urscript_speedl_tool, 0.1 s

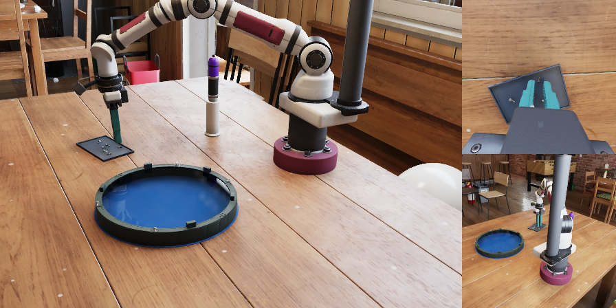R -296 547 1318, 7 100 2, 34 -1 -94, 14. Camera 585, 1 41 91, 100 -3 0

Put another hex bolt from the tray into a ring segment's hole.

speedl(in_tool([0.004, -0.002, 0.018, 0.00, 0.00, 0.00]), a=5)
rq_move(210)
